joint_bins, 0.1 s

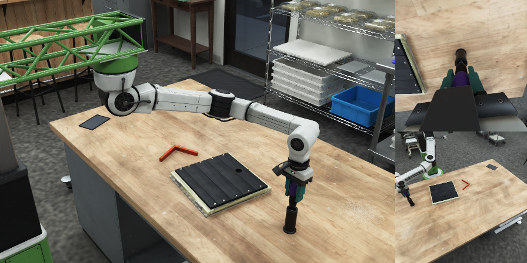R joints 13 75 85 62 -74 -87 -74, 735 -438 161, 0 0 -100, 0 -100 0, 35. Torso joints 469. Base. Camera -260 -1133 1077, 55 68 -49, 77 -63 -1

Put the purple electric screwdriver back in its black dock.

129 127 128 127 129 129 129 0 128 128 128 128
